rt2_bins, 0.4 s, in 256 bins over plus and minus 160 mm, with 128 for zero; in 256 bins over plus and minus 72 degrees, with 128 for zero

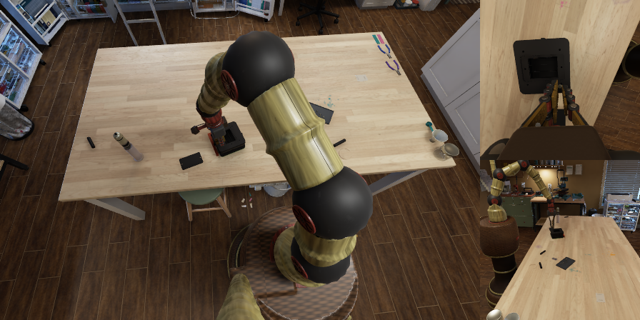R 525 230 111, 5 -8 -100, -95 -32 -2, 8. Base. Camera 37 191 965, 42 -4 -91, -9 -100 0

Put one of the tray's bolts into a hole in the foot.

0 127 127 124 128 128 128 244 128 128 128
